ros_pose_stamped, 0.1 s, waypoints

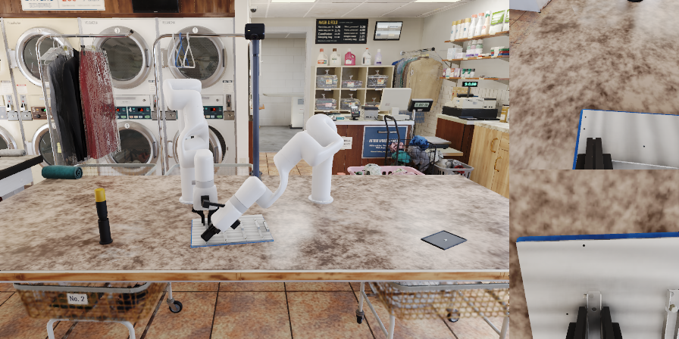R 376 -212 34, 0 0 -100, -13 99 0, 11. L 528 -184 38, 18 -71 -68, -97 -23 -2, 0. Camera 1715 -6 627, -96 0 -27, 0 100 0
right_pose: {position: {x: 0.3759, y: -0.2117, z: 0.0345}, orientation: {x: 0.065, y: -0.998, z: 0.001, w: 0.001}}
right_gripper: {position: 0.0114}
left_pose: {position: {x: 0.5276, y: -0.1845, z: 0.0385}, orientation: {x: 0.716, y: -0.570, z: 0.321, w: 0.243}}
left_gripper: {position: 0.0000}

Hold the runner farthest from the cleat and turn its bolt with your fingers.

right_pose: {position: {x: 0.3769, y: -0.2140, z: 0.0342}, orientation: {x: 0.057, y: -0.998, z: 0.003, w: 0.000}}
right_gripper: {position: 0.0001}
left_pose: {position: {x: 0.5214, y: -0.1773, z: 0.0098}, orientation: {x: 0.730, y: -0.567, z: 0.302, w: 0.234}}
